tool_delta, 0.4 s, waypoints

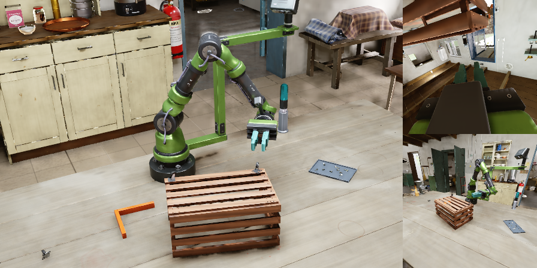R 145 758 1376, -23 6 -97, 97 -1 -23, 20. Camera 981, -2 46 89, 100 4 0

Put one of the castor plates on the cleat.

R494500511502566499500
